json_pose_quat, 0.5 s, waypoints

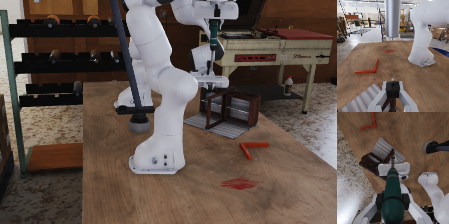R 330 -49 498, 1 0 -100, -97 26 -1, 30. L 332 -41 213, -18 -97 -14, -98 18 1, 2. Camera -231 -1581 674, 22 91 -34, 98 -22 3
{"right": {"position": [0.330, -0.049, 0.498], "rotation": [0.002, -0.608, 0.794, -0.002], "gripper": 0.030}, "left": {"position": [0.332, -0.041, 0.213], "rotation": [0.505, 0.485, -0.577, 0.420], "gripper": 0.002}}

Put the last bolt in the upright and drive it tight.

{"right": {"position": [0.329, -0.052, 0.443], "gripper": 0.000}, "left": {"position": [0.332, -0.042, 0.213], "gripper": 0.000}}
